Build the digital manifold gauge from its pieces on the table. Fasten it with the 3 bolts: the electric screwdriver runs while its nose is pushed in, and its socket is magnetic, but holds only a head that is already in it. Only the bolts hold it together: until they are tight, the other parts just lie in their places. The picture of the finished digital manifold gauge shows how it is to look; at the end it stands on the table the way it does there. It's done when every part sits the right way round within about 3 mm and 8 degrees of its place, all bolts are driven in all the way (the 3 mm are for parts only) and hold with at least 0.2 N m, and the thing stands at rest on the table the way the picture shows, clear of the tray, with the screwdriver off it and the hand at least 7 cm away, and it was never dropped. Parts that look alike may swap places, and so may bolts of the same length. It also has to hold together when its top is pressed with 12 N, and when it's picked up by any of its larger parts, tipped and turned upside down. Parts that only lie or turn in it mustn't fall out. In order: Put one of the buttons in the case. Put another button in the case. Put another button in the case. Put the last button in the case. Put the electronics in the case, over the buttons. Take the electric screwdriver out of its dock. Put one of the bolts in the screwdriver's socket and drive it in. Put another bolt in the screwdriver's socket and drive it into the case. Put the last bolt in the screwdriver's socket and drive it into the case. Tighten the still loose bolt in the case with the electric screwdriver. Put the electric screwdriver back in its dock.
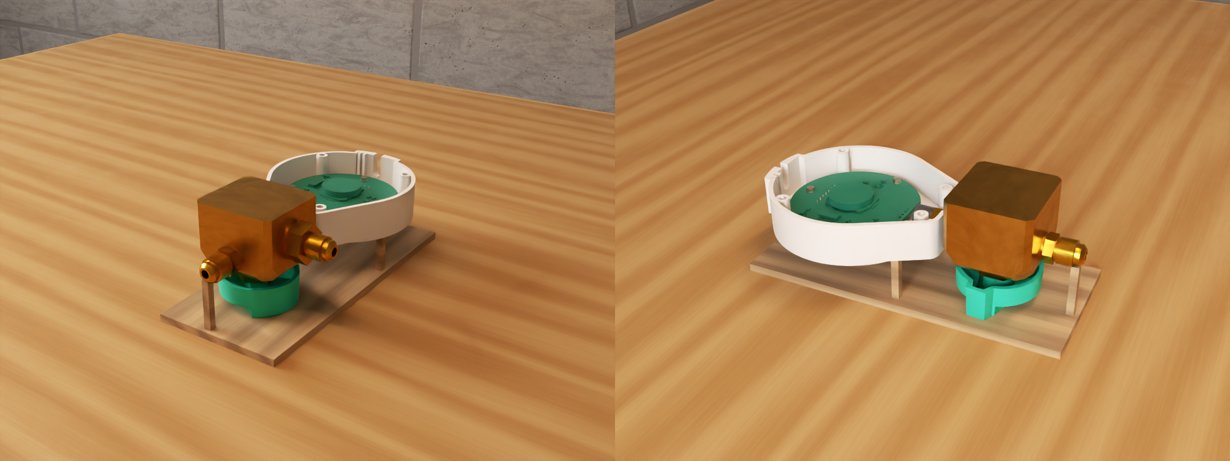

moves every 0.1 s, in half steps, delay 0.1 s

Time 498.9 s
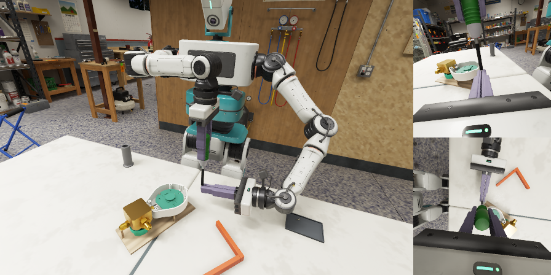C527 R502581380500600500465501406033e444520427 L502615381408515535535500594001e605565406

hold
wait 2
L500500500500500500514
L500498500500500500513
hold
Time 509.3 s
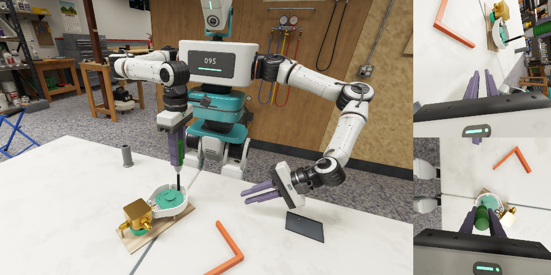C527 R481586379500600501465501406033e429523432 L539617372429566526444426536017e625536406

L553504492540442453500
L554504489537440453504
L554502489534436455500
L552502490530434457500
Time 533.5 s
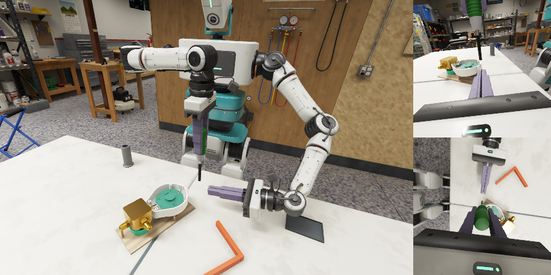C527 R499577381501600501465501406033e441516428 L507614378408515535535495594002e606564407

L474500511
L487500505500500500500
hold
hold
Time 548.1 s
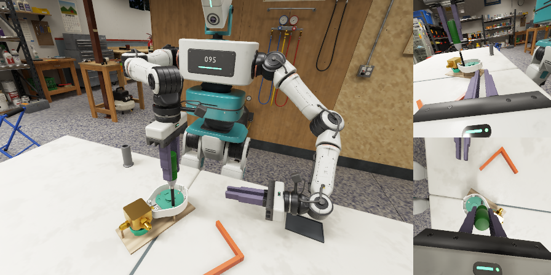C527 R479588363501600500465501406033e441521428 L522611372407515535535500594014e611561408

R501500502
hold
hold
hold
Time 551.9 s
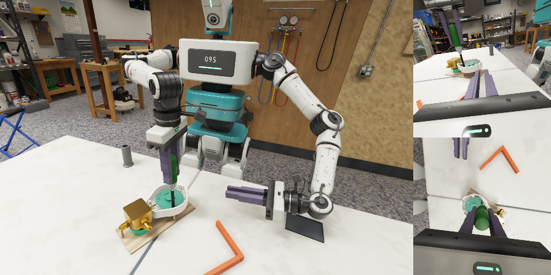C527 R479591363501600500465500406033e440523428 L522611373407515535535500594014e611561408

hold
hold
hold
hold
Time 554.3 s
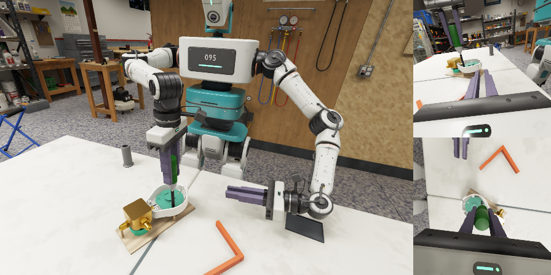C527 R479591363501600500465500406033e441522428 L522611373407515535535500594014e610561408

hold
hold
hold
hold
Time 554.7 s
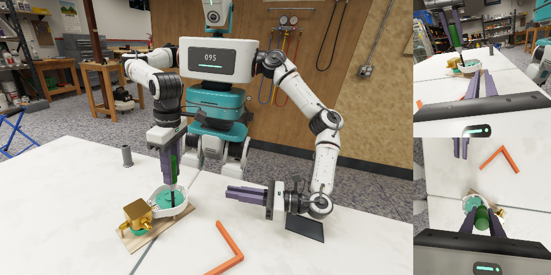C527 R479591363501600500465500406033e441522428 L522611373407515535535500594014e610560408

hold
hold
hold
hold
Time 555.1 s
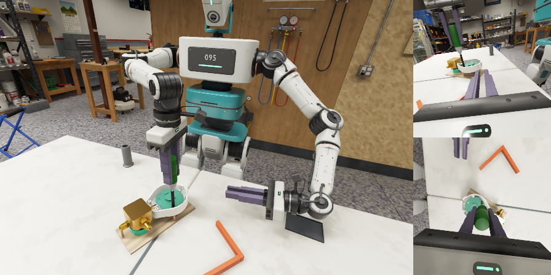C527 R479591363501600500465500406033e441522428 L522611373407515535535500594014e610560408

hold
hold
hold
hold
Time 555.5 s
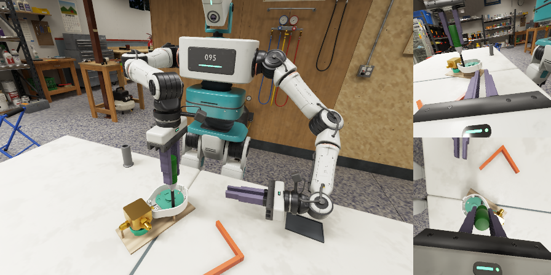C527 R479591363501600500465500406033e441522428 L522611373407515535535500594014e610560408

hold
hold
hold
hold
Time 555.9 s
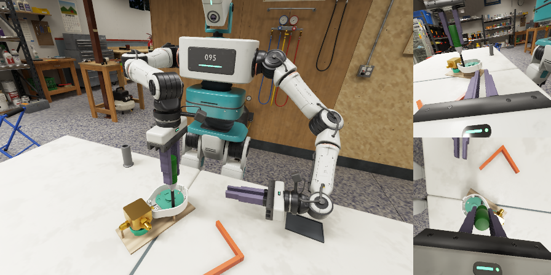C527 R479591363501600500465500406033e441522428 L522611373407515535535500594014e610560408

hold
hold
hold
hold
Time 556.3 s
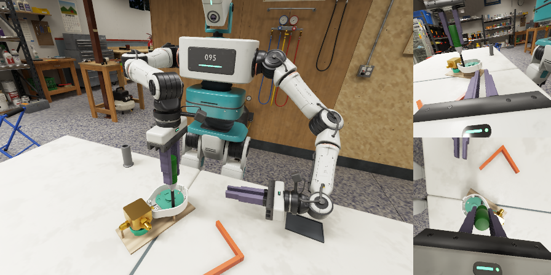C527 R479591363501600500465500406033e441522428 L522611373407515535535500594014e610560408

hold
hold
hold
R498508501
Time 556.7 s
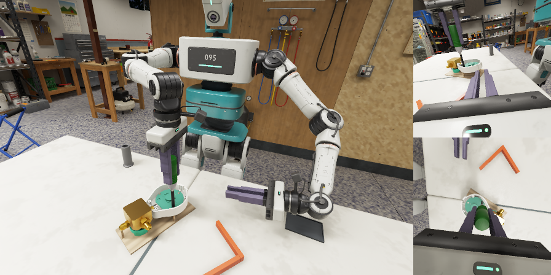C527 R479591363501600500465500406033e441522428 L522611373407515535535500594014e610560408

R498504501
R500498500
R500486500
R498472501
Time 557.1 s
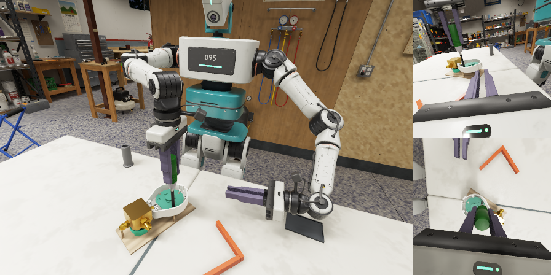C527 R479590363501600500465500406033e441521428 L522611373407515535535500594014e610561408

R497454502
R494448506
R485454514
R475466524
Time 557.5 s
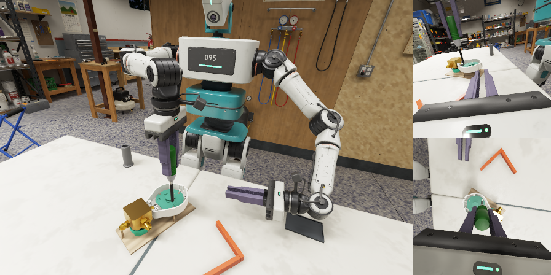C527 R478582363501600500465501406033e439517428 L522611373407515535535500594014e610560408

R464482537
R457502549
R459518548503500501500
R469526537
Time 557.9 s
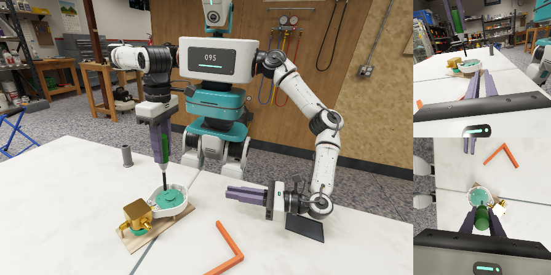C527 R470578371501600499465500406033e427515433 L522611372407515535535500594014e610560408

R480528521
R491530508
R498526504
R498516501
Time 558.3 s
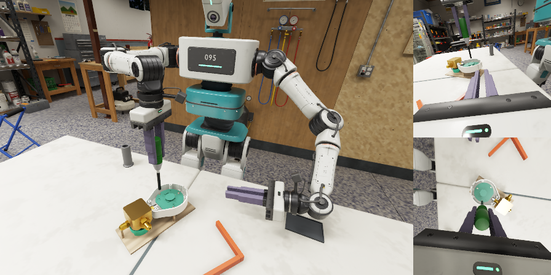C527 R466585376501600501465501406033e420519436 L522611372407515535535500594014e610560408

R498506501
hold
R500500500
hold
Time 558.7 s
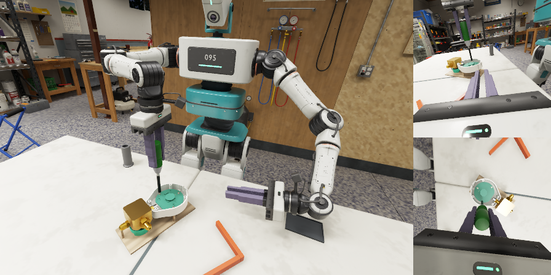C527 R465587377500600501465501406033e420520436 L522611372407515535535500594014e610560408

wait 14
R500500500
R498502501
R499504503
R501502502
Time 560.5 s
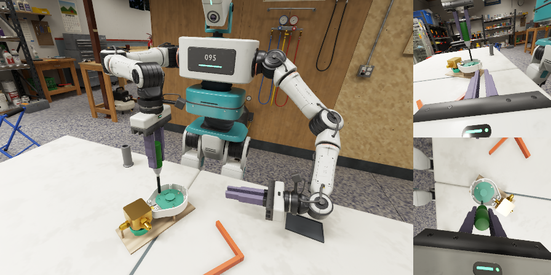C527 R465588377500600501465501406033e420520436 L522611372407515535535500594014e610560408

hold
hold
R500500500
hold
hold
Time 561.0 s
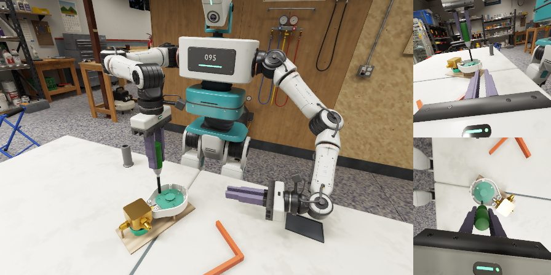C527 R465588377500600501465501406033e420520436 L522611372407515535535500594014e610560408

R500502500
R500508500
R500510500
R500510500
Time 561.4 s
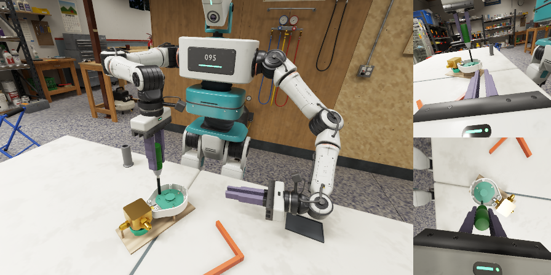C527 R465590377500600501465501406033e420521436 L522611372407515535535500594014e610560408

R501510502
hold
R500508500
R500510500
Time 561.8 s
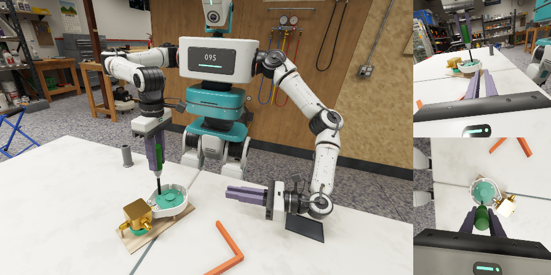C527 R465590377500600501465501406033e420521436 L522611373407515535535500594014e610560408

hold
R500510500
R500510500
hold
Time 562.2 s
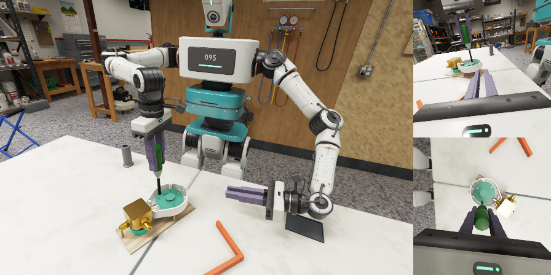C527 R465591377500600501465501406033e420522436 L522611373407515535535500594014e610560408

R500510500
hold
hold
R500510500
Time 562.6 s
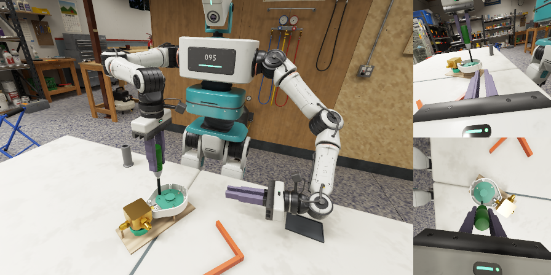C527 R465591377500600501465501406033e420522436 L522611373407515535535500594014e610561408

hold
hold
R500510500
hold
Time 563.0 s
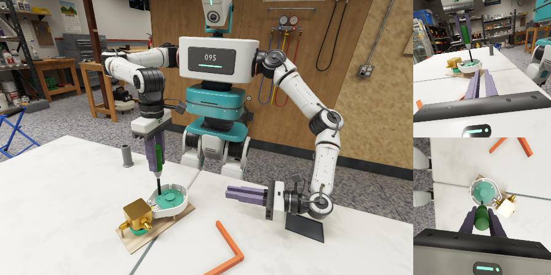C527 R465591377500600501465501406033e420522436 L522611373407515535535500594014e610560408

R500512500
hold
R500510500
hold
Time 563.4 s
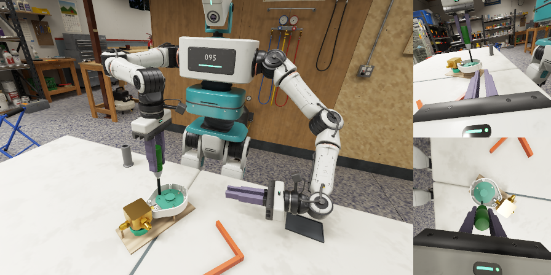C527 R465591377500600501466501406033e420522436 L522611373407515535535500594014e610560408

hold
R500512500
hold
hold
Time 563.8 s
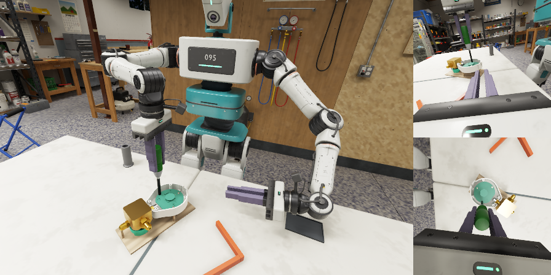C527 R465591377500600501465501406033e420522436 L522611373407515535535500594014e610560408

hold
hold
hold
hold
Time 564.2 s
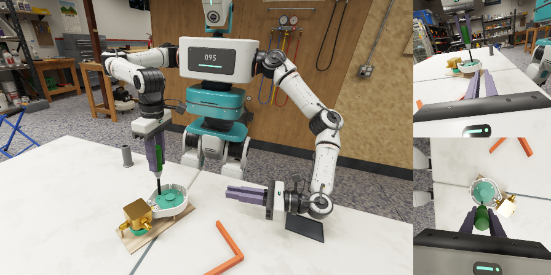C527 R465591377500600501465501406033e420522436 L522611373407515535535500594014e610560408

hold
hold
hold
hold
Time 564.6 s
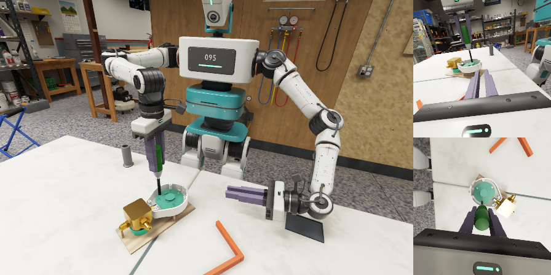C527 R465591377500600501465501406033e420522436 L522611373407515535535500594014e610560408

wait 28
R500508500
R501506502
R501498502
R501490502
R500476500
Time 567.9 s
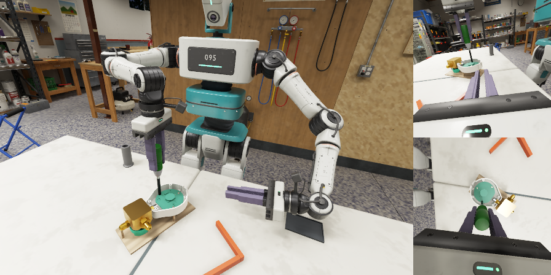C527 R465590377500600501465501406033e420521436 L522611373407515535535500594014e610561408

R498458501
R494446506
R486448515
R473456530
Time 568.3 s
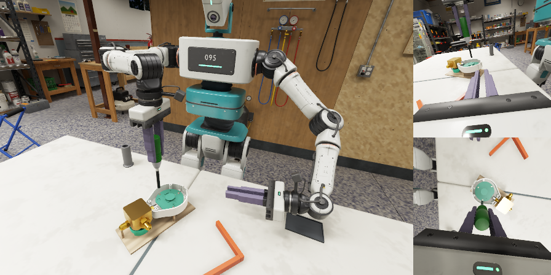C527 R464581378500600501465501406033e419518437 L522611372407515535535500594014e610560408

R462466546
R452478563
R443490576
R436496584
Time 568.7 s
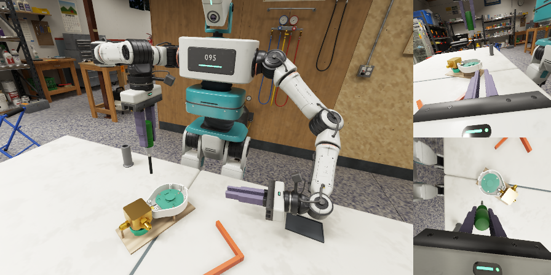C527 R455575389500600500465500406033e408515444 L522611372407515535535500594014e610560408

R435496587
R436494584
R437494582
R438494583
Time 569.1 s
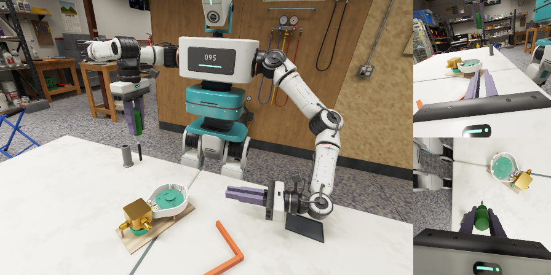C527 R441574408500600500465500406033e393515462 L522611372407515535535500594014e610560408

R437492586
R436492584
R436494580
R441502570
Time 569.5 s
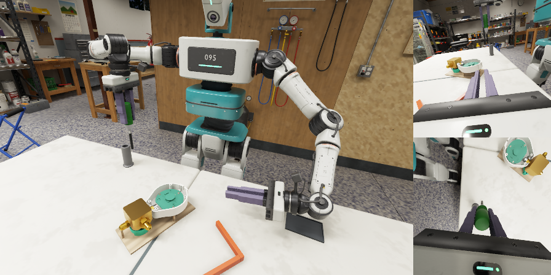C527 R428573424500600500465500406033e383516483 L522611373407515535535500594014e610561408

R450510560500500500500
R463524543
R474538527
R485552514
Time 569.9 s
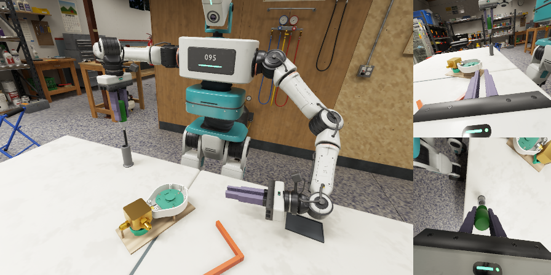C527 R416577437501600499465500406033e381517502 L522611373407515535535500594014e610560408

R495562503
R500564500
R501562502
R500556500
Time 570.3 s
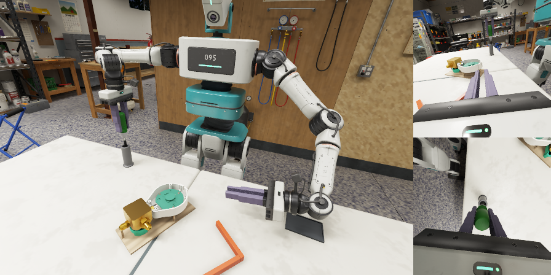C527 R415591438500600500465500406033e381521505 L522611372407515535535500594014e610560408

R500550500
R500538500
R502524499
R501520497
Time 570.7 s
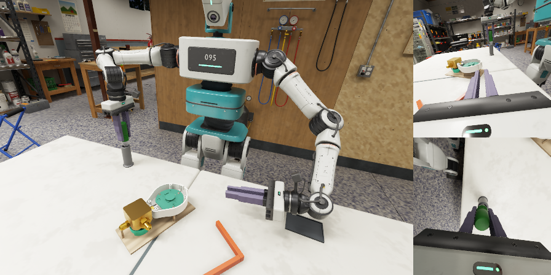C527 R415599438501600500465500406033e381524505 L522611373407515535535500594014e610560408

R501522497
hold
hold
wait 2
R501524497497500499521
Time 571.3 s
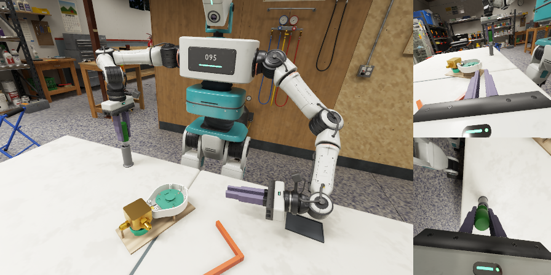C527 R415599438500600501465501406033e381524504 L522611373407515535535500594014e609561408

hold
hold
hold
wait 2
R499516498
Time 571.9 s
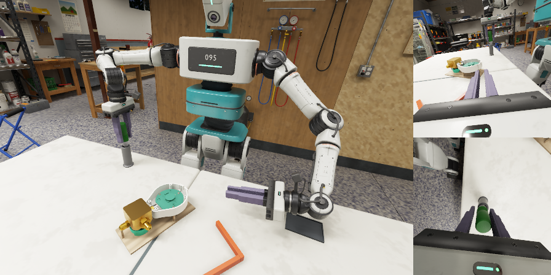C527 R415602438500600501465501406053e381524504 L522611373407515535535500594014e610561408

hold
hold
hold
hold
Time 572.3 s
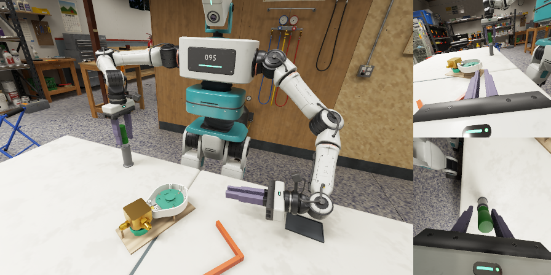C527 R415603438500600500465500406054e381525504 L522611372407515535535500594014e610560408

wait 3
R500498500
R499492498
R501482497
R499468498
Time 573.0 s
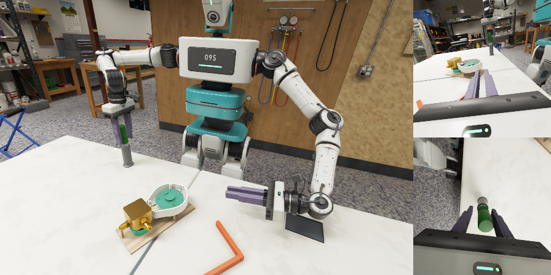C527 R415602438500600500465500406054e381525504 L522611372407515535535500594014e610560408

R499454498e498480501
R499442498
R498434497
R499438498
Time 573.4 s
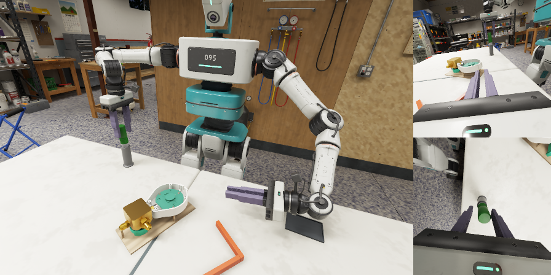C527 R415594438500600500465500406054e381521505 L522611373407515535535500594014e610561408

R500448500
R500462500
R499476498
R499490498
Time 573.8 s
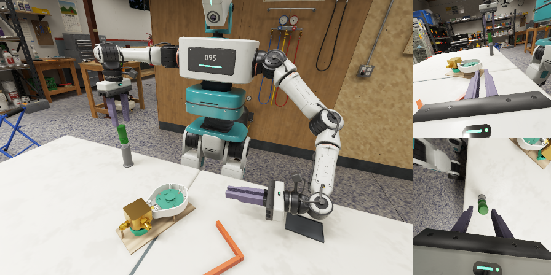C527 R415581437500600499465500406054e381519505 L522611373407515535535500594014e610561408

hold
R500500500
hold
hold
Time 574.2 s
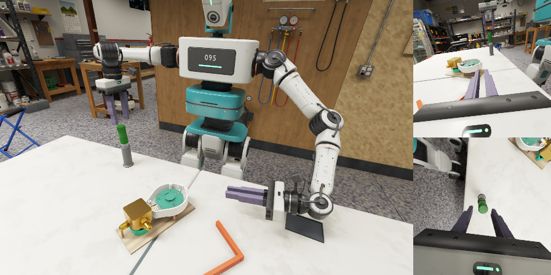C527 R415579437500600500465500406054e381518504 L522611372407515535535500594014e610561408

hold
hold
hold
hold
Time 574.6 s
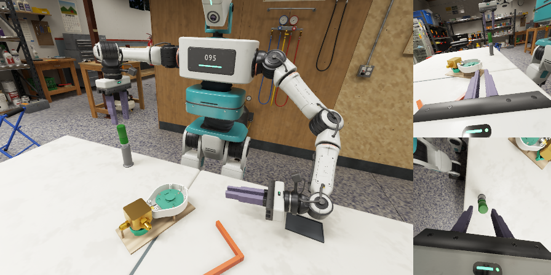C527 R415579437500600500465500406054e381518504 L522611372407515535535500594014e610561408

hold
hold
hold
hold
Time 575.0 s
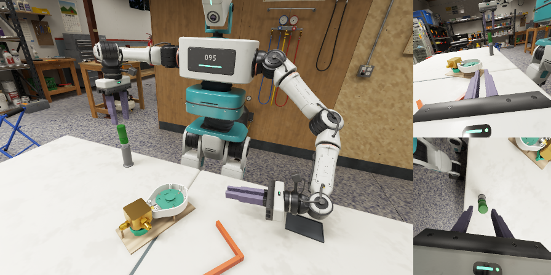C527 R415579437500600500465500406054e381518504 L522611372407515535535500594014e610561408

done
